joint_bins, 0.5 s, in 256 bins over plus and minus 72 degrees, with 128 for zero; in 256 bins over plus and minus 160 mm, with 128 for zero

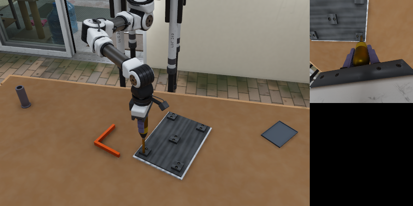R joints 25 102 -96 76 -77 87 -35, 832 134 940, 0 0 -100, 100 -9 0, 35. Torso joints 620. Base. Camera 1552 299 1671, -75 -13 -64, -17 98 1

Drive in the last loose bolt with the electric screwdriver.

128 129 129 128 129 129 128 2 128 128 128 128
